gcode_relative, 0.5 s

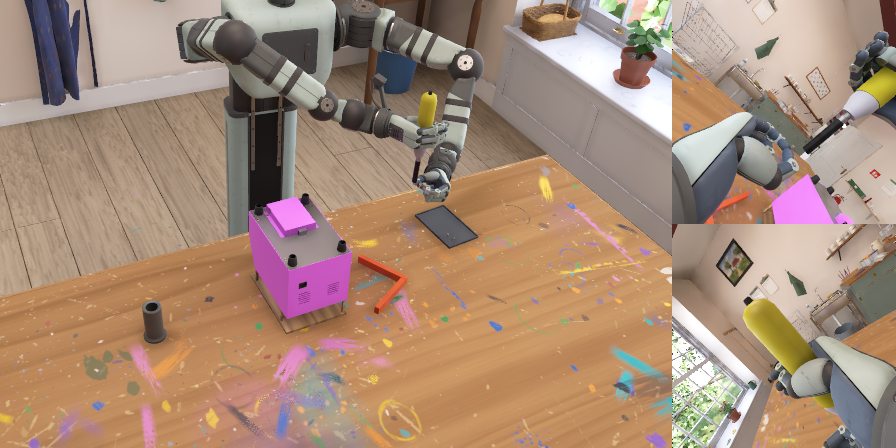R 592 188 392, 16 99 4, 99 -16 -1, 0, tips 11 47 97, 17 38 103, 4 32 100, -10 36 101. L 586 153 235, 24 -95 22, -97 -24 0, 0, tips 15 -34 90, 16 -44 91, 6 -38 53, -8 -36 47. Base. Camera 1753 -579 1218, -71 32 -63, 37 93 7

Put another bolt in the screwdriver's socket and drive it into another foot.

T1 G91 G1 X2.9 Y13.6 Z-3.1 A0.0 B0.0 C0.0 S0.4
T2 G91 G1 X0.3 Y0.0 Z0.3
